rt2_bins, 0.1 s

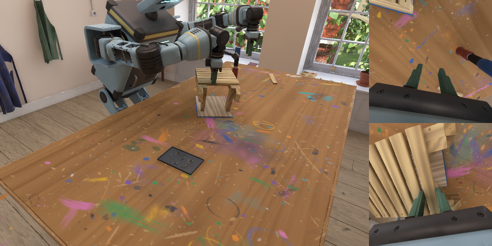R 520 -10 181, -10 14 -98, 58 -80 -18, 27. L 520 400 234, 0 0 -100, -59 81 0, 38. Base. Camera 1023 -962 563, -50 71 -50, 81 58 2

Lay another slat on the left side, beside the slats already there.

0 128 128 129 129 127 128 254 128 128 128 128 128 128 167 128 128 128
